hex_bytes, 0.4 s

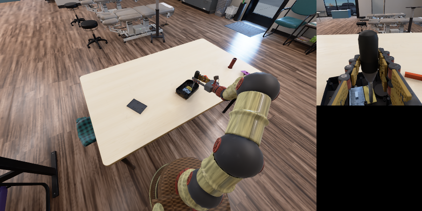R 312 632 742, -54 17 82, 83 0 55, 36. Base. Camera 794, 0 81 59, 100 0 0

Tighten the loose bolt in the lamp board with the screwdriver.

7DB7FD807800800800FFF800800800
